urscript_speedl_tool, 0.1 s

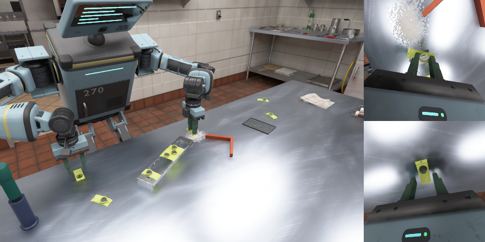R -398 565 631, 0 100 0, -82 0 -57, 42. L 48 513 825, 0 100 0, 47 0 -88, 25. Base. Camera 601, 0 49 87, 100 0 0

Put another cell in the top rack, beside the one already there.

speedl(in_tool([0.000, 0.000, 0.000, 0.00, 0.00, 0.00]), a=5) # right
rq_move(158) # right
speedl(in_tool([-0.212, 0.093, -0.023, 0.00, -0.08, -0.64]), a=5) # left
rq_move(209) # left
set_base([0.000, 0.000, 0.00])
